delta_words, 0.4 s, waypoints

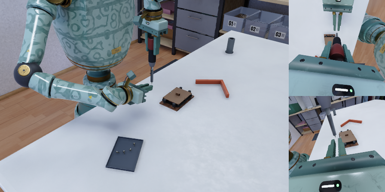R 15 573 924, 65 22 73, 75 -1 -66, 10. L 30 419 945, 0 100 1, -62 0 78, 34. Base. Camera 1446, 0 55 83, 100 0 0

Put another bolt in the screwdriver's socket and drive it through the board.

R left 34 down 16 near 81 tipnear 26 ccw 7 tipleft 5 open 1 L right 8 down 6 away 5 ccw 15 close 10 B500500500
